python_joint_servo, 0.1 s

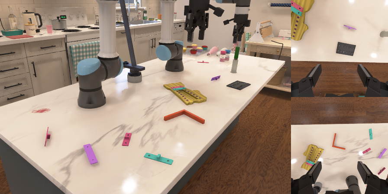R joints 2 2 83 86 91 3, 565 -273 380, 1 -2 -100, -2 -100 2, 85. L joints -3 -1 98 97 91 0, 549 313 298, 0 2 -100, -4 100 2, 85. Camera 980 -1115 516, -57 72 -39, 78 62 1
right.servo_j([0.033, 0.043, 1.448, 1.499, 1.582, 0.053])
right.gripper.move(0.085)
left.servo_j([-0.045, -0.013, 1.712, 1.701, 1.591, -0.009])
left.gripper.move(0.085)

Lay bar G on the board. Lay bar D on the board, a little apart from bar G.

right.servo_j([0.018, -0.010, 1.537, 1.553, 1.624, 0.125])
right.gripper.move(0.081)
left.servo_j([-0.028, -0.014, 1.736, 1.732, 1.633, 0.122])
left.gripper.move(0.081)
